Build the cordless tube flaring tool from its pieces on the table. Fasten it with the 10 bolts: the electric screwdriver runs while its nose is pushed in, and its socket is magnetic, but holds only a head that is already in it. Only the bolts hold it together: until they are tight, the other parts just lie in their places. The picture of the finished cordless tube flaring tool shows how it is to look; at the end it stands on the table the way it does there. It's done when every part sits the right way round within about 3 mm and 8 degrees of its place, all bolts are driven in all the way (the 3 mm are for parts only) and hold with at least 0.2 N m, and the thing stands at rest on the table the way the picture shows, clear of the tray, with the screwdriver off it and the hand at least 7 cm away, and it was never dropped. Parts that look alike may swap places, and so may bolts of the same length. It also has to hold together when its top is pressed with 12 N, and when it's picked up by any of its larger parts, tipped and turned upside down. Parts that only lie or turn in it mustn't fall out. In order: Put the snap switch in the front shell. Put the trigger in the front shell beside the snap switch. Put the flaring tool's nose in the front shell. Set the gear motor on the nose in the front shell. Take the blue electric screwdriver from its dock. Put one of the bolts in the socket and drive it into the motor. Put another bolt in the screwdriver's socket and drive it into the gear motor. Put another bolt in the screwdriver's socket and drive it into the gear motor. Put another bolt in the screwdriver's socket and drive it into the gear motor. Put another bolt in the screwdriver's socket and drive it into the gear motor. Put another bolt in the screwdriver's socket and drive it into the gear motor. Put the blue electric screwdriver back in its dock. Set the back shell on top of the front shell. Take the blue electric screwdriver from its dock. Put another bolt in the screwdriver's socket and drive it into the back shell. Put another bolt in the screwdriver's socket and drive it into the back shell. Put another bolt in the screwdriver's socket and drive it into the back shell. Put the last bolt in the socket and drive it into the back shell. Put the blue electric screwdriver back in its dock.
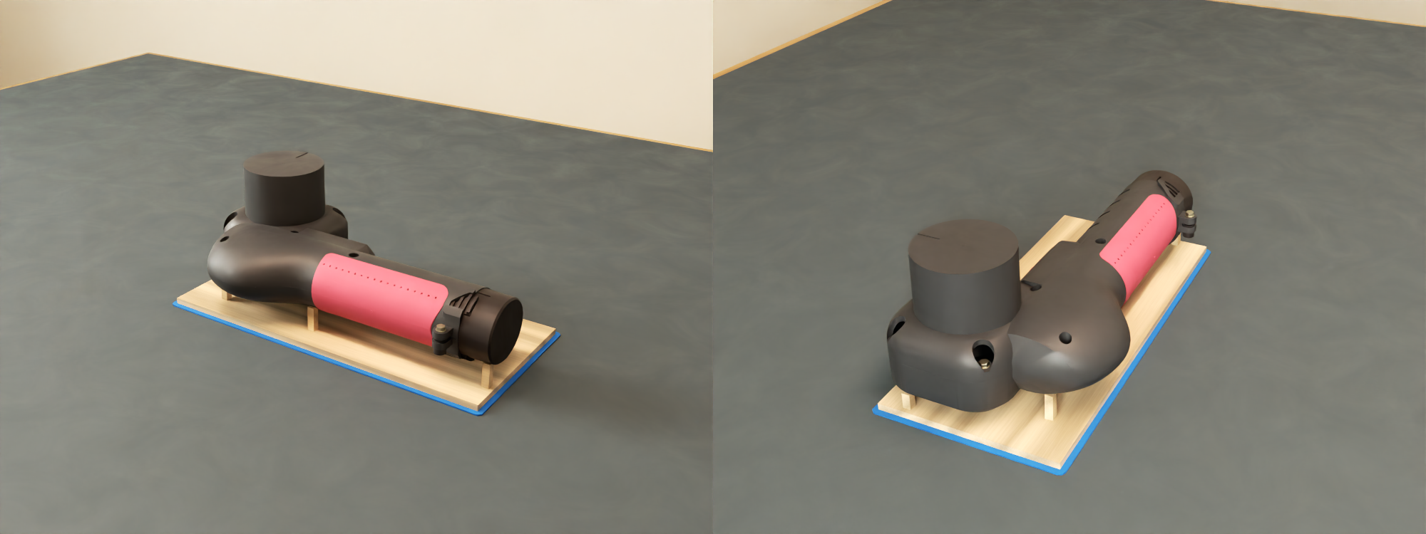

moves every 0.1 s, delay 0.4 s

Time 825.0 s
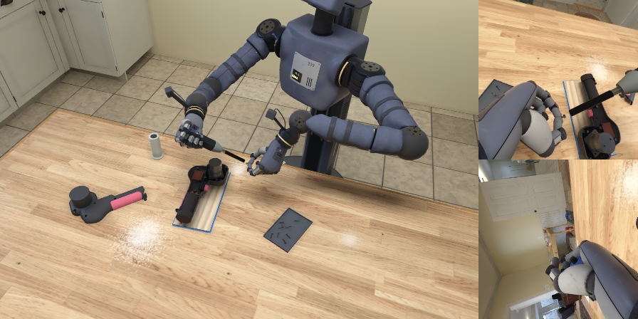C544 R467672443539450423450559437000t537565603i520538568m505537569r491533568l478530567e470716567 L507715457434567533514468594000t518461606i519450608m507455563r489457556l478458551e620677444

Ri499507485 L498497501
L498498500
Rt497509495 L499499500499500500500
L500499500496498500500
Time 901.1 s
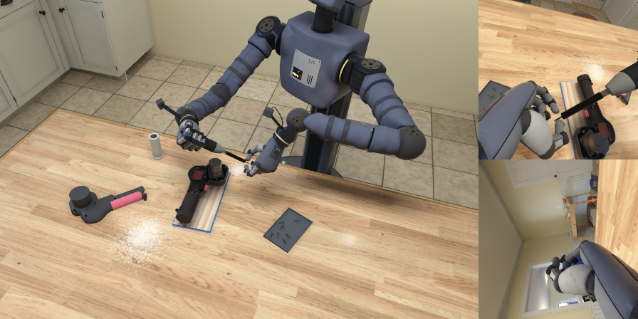C544 R471669446555433450469539413000t536565602i520539568m505537569r491532568l479529565e479720561 L505714458434567534515468593004t518467606i518439608m507456573r490460563l478461558e618676444

hold
Rm501507484
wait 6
Rm500507483
hold
hold
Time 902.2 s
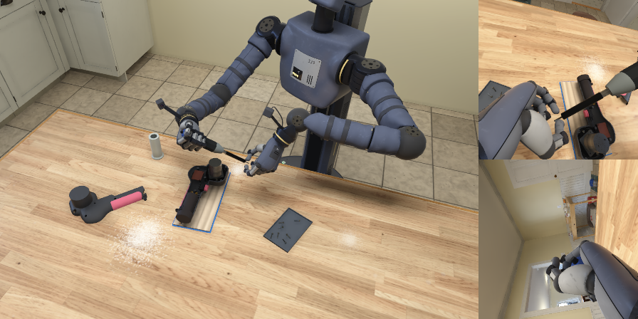C544 R471669446555433450469539413000t536565602i520539568m505537569r491532568l479529565e479720561 L505713458434567534515468593004t518467606i518440608m507456574r490460566l478461559e618676444

hold
hold
hold
hold
hold
hold
hold
Rm499507484
hold
hold
hold
hold
hold
Rm500507483l499511484
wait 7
Rm501507484
hold
hold
Ri501506484
hold
hold
hold
Ri500506485m500507484
hold
hold
Rt499509494
hold
hold
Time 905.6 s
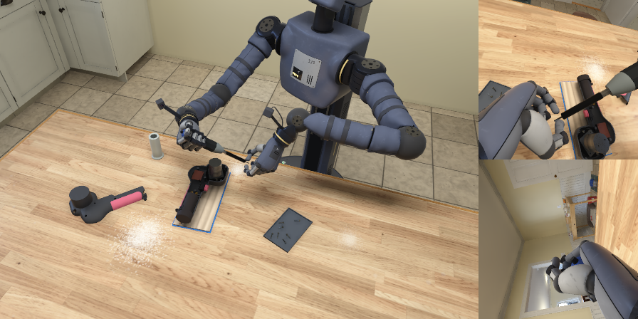C544 R471669446555433450469539413000t536565602i520539568m506537569r491532568l479529565e479720561 L505713458434567534515468593004t518467606i518440608m507456574r490460566l478461559e618676444

hold
Ri499506485
hold
Rm499507483 L501499500
R498497500t498509495l500511484 L505498499
R494494501 L510497497499501499500
R494491503500499504500 L513500494497507494500
R495489507499498508500t497509494 L514504491493513488500
R499489512498497512500 L514508488491519482500
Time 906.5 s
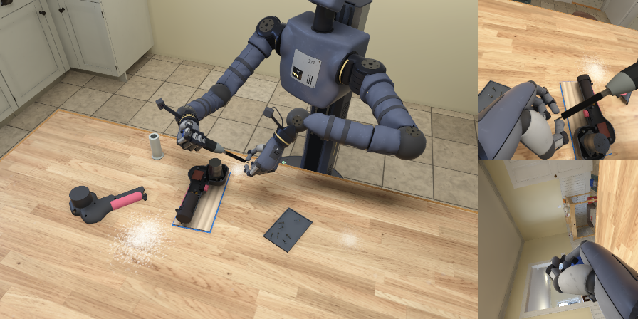C544 R471669446555433450469539413000t537565602i520539568m505537569r491532568l479529565e479720561 L505713458434567534515468593004t518467606i518440608m507456574r490460566l478461559e618676444

R506492516497497516500 L513512487489523479500
R512494520497496520500m500507483 L514513487489526478500
R515497522496495523500 L515512488491528479500e489490499
R515501523496495524500 L516512489493530480500
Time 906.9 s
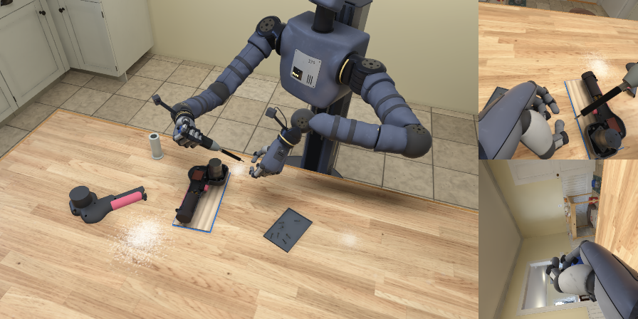C544 R469666447560436452468537413000t536565603i520539568m505537569r491532568l479529565e477717561 L511714455444574537522471593004t518467606i518440608m507456574r490460566l478461559e622675444

R514505523496495523500 L515513489495531481500
R515510522496494523500 L515514490498532483500
R515513521496494523500 L515514490500533485500
R514516519496495521500i500506485 L516515491502533487500
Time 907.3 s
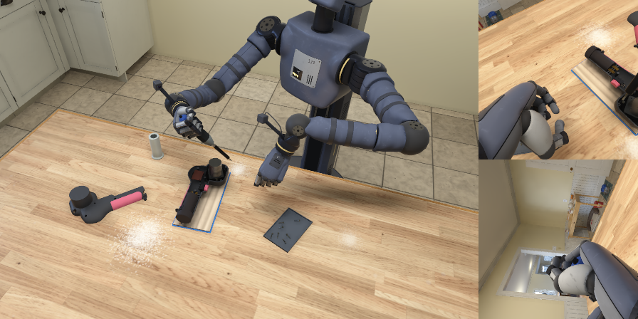C544 R474664457581457460465519408000t536565602i520539568m505537569r491532568l479529565e472716566 L519721448491592537551472581004t518467606i518440608m507456574r490460566l478461559e617670444

R513516518497496518500m501507484 L516516493504534489500
R509517514498497513500 L515516493506535491500e490505500
R504516509499498508500 L514515493507535493500
R501517505500499504500 L514515492509534496500
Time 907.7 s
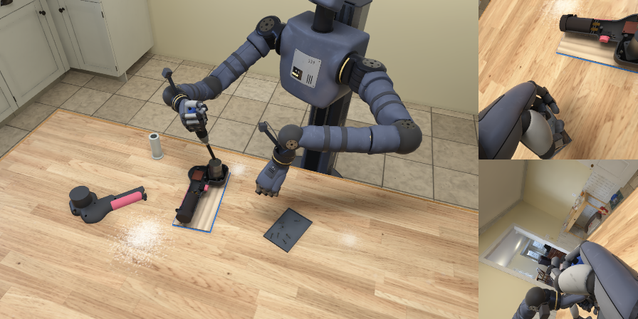C544 R481670467594485468468502405000t536565602i520539568m505537569r491532568l479529565e469717571 L528727443531590530576458550004t518467606i518440608m507456574r490460566l478461559e612672443

R500516503l499511484 L513514492511534499500
R500515501 L513513493511534501500
R500513500500500501500 L513513493512534503500
R501511500 L512512492513533506500e494509501
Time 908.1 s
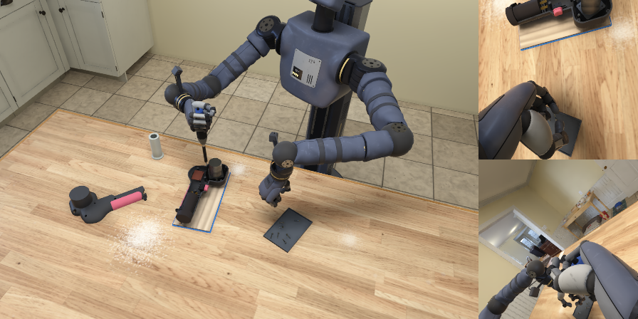C544 R484678472596499472472494404000t536565602i520539568m506537569r491532568l479529565e469719575 L534733440552583517584446509004t518467606i518440608m507456574r490460566l478461559e608674443

R501508500500500502500m500507484e500503502 L511513492514532508500
R500504500t498508494 L510512494514532510500e496511501
L510512495514531512500
L509510494514528514500
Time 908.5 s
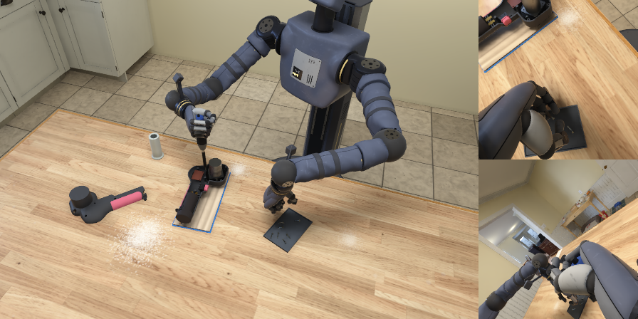C544 R484685472596500472472494404000t536565602i520539568m506537569r491532568l479529565e471722576 L540739436557582503575450457004t518467606i518440608m507456574r490460566l478461559e605679444

L509512495514526515500
L507510496513522513500
L506508496510518511500
L504506498507513508500
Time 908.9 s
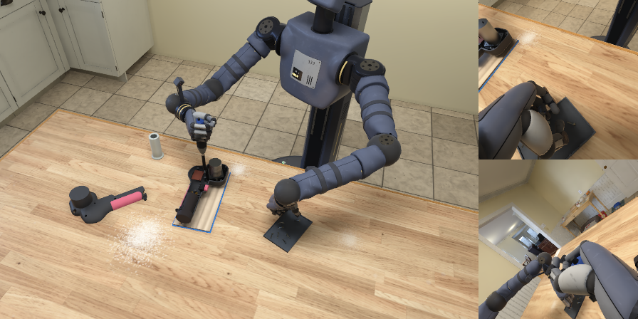C544 R484688472596501472472493404000t536566601i520539568m506537569r491532568l479529565e471723577 L544746433541591497547476415004t518467606i518440608m507456574r490460566l478461559e603685444

L503504499505509505500
Rt498507496 L502501500503505503500
hold
Rm499507483
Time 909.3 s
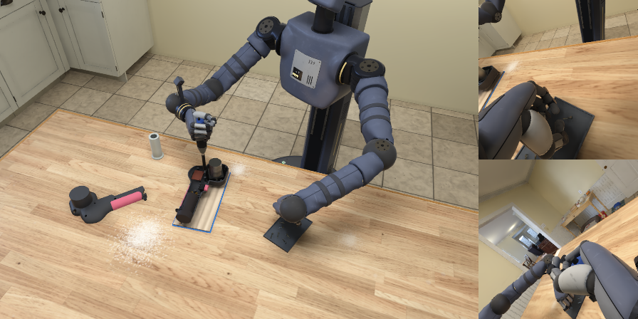C544 R484688472596501472472493404000t536566601i520539568m506537569r491532568l479529565e471723577 L546750431524597503522498403004t518467606i518440608m507456574r490460566l478461559e602689445

L500500501
hold
hold
hold
